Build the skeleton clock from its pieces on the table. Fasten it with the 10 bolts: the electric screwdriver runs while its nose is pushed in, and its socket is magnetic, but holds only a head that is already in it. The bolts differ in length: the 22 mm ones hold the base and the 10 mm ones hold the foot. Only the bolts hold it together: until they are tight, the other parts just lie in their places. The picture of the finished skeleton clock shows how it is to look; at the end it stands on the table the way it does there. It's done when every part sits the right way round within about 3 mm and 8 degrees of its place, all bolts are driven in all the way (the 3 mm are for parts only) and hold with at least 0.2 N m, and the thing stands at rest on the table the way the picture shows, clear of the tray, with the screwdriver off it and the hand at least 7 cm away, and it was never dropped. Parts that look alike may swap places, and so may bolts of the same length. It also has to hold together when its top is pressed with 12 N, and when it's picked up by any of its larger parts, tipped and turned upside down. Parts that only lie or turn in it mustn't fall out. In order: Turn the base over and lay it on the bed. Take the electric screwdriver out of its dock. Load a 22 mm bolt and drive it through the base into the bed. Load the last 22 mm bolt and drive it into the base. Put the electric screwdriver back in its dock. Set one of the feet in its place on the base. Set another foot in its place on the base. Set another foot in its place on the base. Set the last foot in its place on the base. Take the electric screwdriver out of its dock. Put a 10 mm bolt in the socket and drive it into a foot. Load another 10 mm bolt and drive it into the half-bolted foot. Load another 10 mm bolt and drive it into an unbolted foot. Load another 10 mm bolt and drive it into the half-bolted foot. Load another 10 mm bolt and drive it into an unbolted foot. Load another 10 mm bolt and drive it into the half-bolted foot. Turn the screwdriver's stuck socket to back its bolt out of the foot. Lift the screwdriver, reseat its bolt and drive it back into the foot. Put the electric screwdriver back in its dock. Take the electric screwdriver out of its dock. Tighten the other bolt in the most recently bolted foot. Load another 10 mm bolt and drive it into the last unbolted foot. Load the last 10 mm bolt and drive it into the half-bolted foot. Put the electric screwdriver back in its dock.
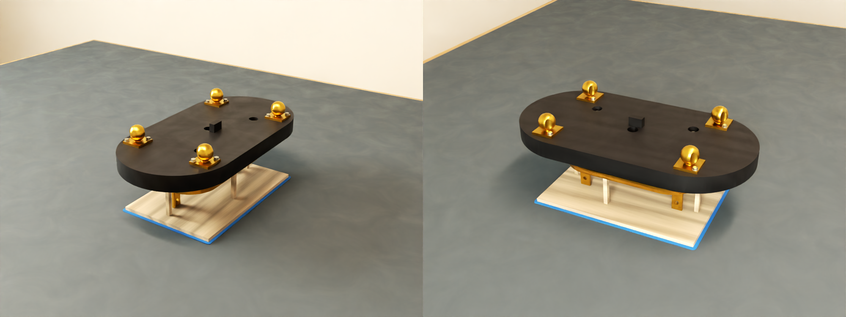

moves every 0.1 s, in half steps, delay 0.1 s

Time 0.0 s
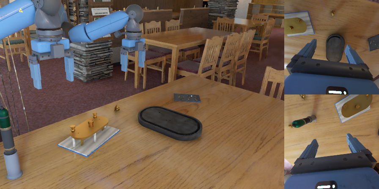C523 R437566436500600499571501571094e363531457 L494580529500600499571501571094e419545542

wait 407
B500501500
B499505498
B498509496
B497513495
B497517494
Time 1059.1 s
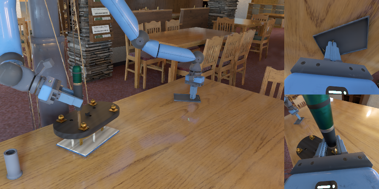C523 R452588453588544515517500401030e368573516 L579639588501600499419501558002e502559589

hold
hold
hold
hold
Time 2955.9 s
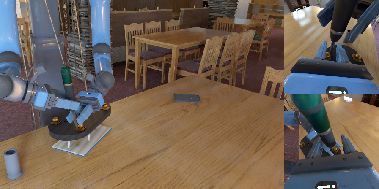C523 R447589453582539542545500411062e371570503 L445605450463535414410509542033e453573578

L510488527
L511488531500500500508
L511488531
L508490525
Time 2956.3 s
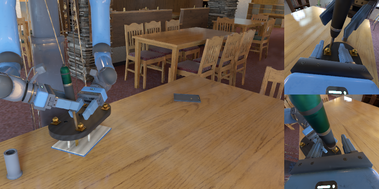C523 R447589453582539542545500411062e371570503 L447602456463535414410509542050e452574583

L506492511
hold
L500500498
hold
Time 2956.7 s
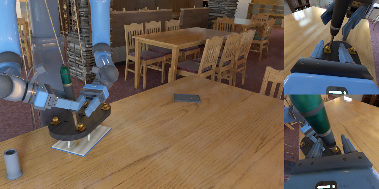C523 R447589453582539542545500411062e371570503 L448601459463535414410508542050e452574586

hold
hold
hold
hold
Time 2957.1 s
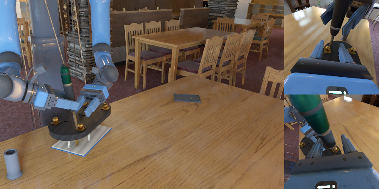C523 R447589453582539542545500411062e371570503 L448601459463535414410508542050e452574586

hold
hold
hold
hold
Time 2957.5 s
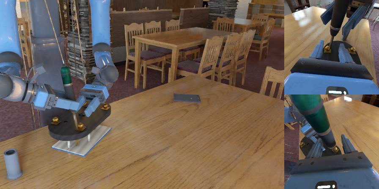C523 R447589453582539542545500411062e371570503 L448601459463535414410508542050e452574586

hold
hold
hold
hold
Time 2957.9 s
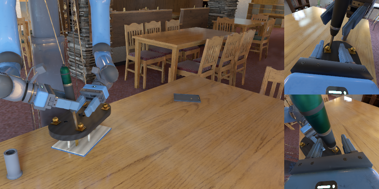C523 R447589453582539542545500411062e371570503 L448601459463535414410508542050e452574586

hold
hold
hold
hold
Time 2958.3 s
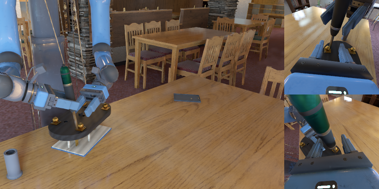C523 R447589453582539542545500411062e371570503 L448601459463535414410508542050e452574586

hold
hold
hold
hold
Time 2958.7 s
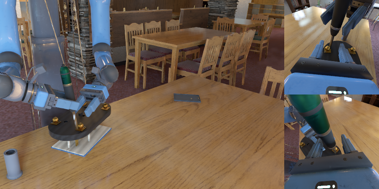C523 R447589453582539542545500411062e371570503 L448601459463535414410508542050e452574586

hold
hold
hold
hold
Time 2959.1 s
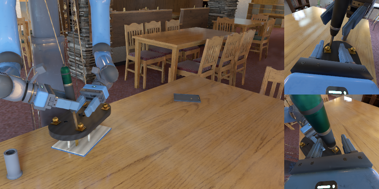C523 R447589453582539542545500411062e371570503 L448601459463535414410508542050e452574586

hold
hold
hold
hold
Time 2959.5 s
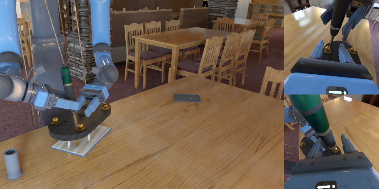C523 R447589453582539542545500411062e371570503 L448601459463535414410508542050e452574586

hold
hold
hold
hold
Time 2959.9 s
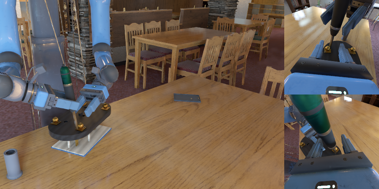C523 R447589453582539542545500411062e371570503 L448601459463535414410508542050e452574586

hold
hold
hold
hold
